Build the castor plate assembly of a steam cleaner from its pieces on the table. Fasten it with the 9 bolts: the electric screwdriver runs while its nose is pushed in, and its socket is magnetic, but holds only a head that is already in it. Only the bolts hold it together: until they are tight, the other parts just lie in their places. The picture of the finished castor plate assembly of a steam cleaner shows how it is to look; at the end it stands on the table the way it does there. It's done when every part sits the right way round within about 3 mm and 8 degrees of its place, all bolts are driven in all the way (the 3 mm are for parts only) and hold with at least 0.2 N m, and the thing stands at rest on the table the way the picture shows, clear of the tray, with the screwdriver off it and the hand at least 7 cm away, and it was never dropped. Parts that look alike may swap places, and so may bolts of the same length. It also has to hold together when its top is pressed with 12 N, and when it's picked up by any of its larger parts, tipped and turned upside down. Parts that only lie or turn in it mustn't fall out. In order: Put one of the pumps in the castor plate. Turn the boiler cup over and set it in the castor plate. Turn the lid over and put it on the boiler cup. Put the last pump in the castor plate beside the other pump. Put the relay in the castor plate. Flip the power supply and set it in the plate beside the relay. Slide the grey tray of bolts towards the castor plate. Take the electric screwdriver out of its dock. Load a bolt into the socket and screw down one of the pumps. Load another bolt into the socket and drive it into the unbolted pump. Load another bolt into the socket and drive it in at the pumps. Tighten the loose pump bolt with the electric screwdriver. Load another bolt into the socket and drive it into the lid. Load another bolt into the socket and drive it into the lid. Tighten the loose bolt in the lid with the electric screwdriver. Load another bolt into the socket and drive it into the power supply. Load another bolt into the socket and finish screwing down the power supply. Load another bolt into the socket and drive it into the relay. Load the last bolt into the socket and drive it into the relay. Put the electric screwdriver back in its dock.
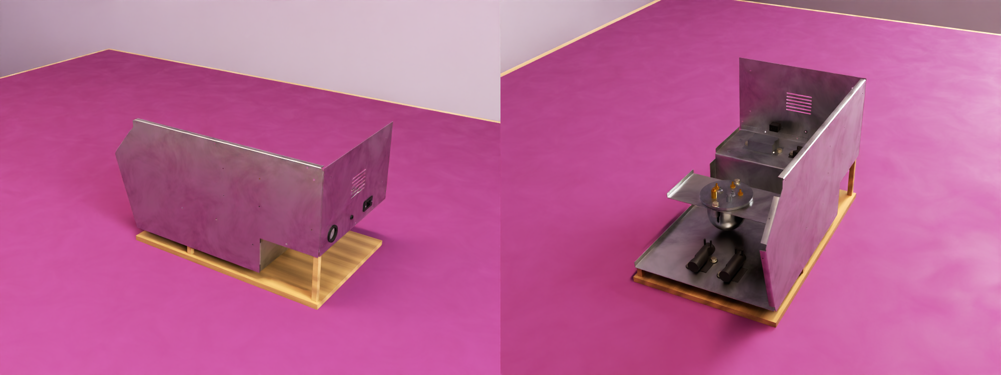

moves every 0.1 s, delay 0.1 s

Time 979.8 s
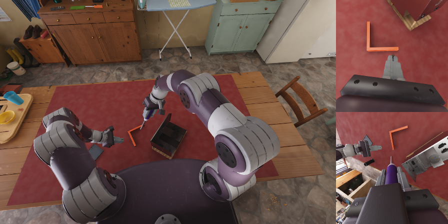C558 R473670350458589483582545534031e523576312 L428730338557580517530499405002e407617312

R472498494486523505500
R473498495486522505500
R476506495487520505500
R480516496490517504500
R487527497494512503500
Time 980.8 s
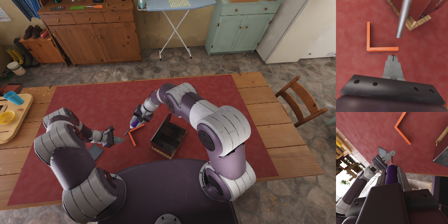C558 R455691347441579481581555479031e514595319 L428731338557580517530499405002e407618312

R502510498
hold
hold
hold
hold
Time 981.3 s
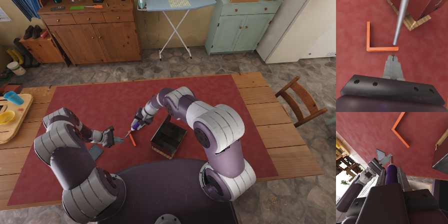C558 R455695347441579481581555479031e514597320 L428730338557580517530499405002e407618312

hold
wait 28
R500500499
R498503497
R495505496
R494507496
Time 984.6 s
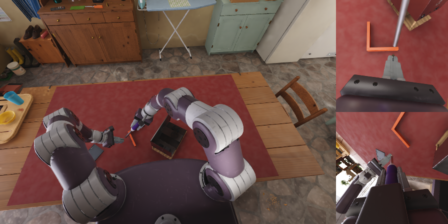C558 R453696346441579481581555479031e513599319 L428730338557580517530499405002e407618312

R494507496
R495505496
R497503497
R499501498 L501498499
hold
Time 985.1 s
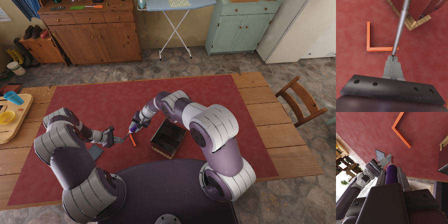C558 R451699345441579481581555479031e511601319 L428730338557580517530499405002e407618312

hold
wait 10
R501499498
R500500498
hold
R500500499
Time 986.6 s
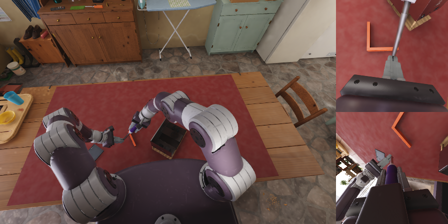C558 R450700345441579481581555479031e511602319 L428730338557580517530499405002e407618312

hold
R500500498
R500500498502498501500
R500500498505493502500 L502498499
R500500499508490503500
